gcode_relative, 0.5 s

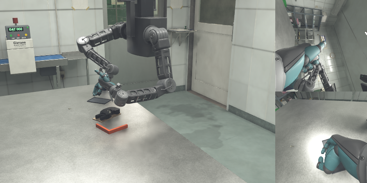R 399 -1 58, 54 40 -74, 11 -90 -41, 4, tips 18 33 106, 18 61 108, 6 43 74, -10 40 66. L 412 228 291, -43 -64 63, -81 59 5, 0, tips 67 -94 80, 21 -34 70, 5 -30 60, -11 -29 56. Base. Camera 1125 1814 700, -48 -82 -30, -86 51 -1

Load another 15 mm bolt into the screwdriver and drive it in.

T1 G91 G1 X0.0 Y0.0 Z0.0 A0.0 B0.0 C0.0 S3.7
T2 G91 G1 X-40.1 Y34.9 Z-13.7 A1.1 B-7.6 C1.7 S0.0
